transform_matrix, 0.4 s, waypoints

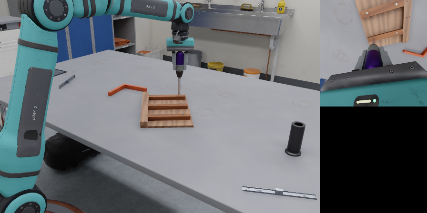R 782 145 156, 0 0 -100, -84 54 0, 35. Base. Camera 40 -858 526, 49 77 -41, 84 -54 -1
matrix: -0.537 -0.844 0.000 0.782 -0.844 0.537 0.000 0.145 0.000 0.000 -1.000 0.156; gripper: 0.035
base: 0.000 0.000 0.000

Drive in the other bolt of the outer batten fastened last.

matrix: -0.531 -0.848 0.000 0.782 -0.848 0.531 0.004 0.145 -0.004 0.002 -1.000 0.151; gripper: 0.025
